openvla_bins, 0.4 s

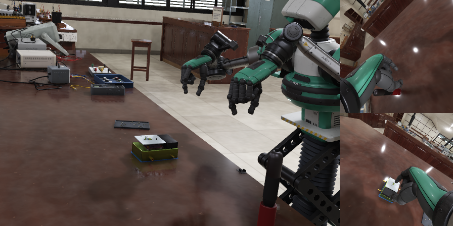R 78 -76 1482, -13 99 0, -86 -11 -50, 22, tips 15 22 124, 15 72 125, 6 44 74, -10 40 66, -21 39 60. L 189 -9 1110, -7 96 26, 93 -3 37, 19, tips 15 -23 124, 15 -71 126, 6 -44 74, -9 -40 66, -21 -39 59. Base. Camera 540, 8 -96 -26

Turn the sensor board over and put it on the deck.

175 169 105 145 136 126 58 128 128 128 128 128 128 128 128 128 128 128 128 128 128 128 128 128 128 128 128 128 52 128 128 128 128 128 128 128 128 128 128 128 128 128 128 128 128 128 128
